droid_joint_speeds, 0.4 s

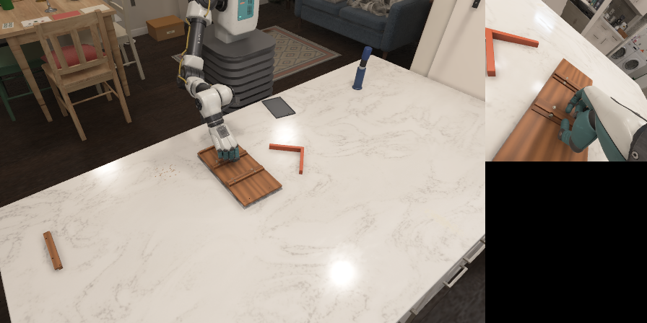R joints 28 31 86 31 -72 1, 569 -426 28, -1 3 -100, 100 -6 -1, 5, tips 17 33 106, 18 61 108, 7 44 69, -10 41 61, -21 40 56. Torso joints 276. Base. Camera 1336 -915 832, -61 43 -67, 59 81 -1

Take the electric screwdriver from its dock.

[0.01, 0.05, 0.05, 0.04, -0.05, 0.02, 0.93, 0.000, 0.000, 0.000, 0.000, 0.000, 0.000, 0.000, -0.001, 0.004, 0.000, 0.000, 0.007, 0.000, -0.001, 0.002, 0.000, 0.000, 0.000, 0.000]
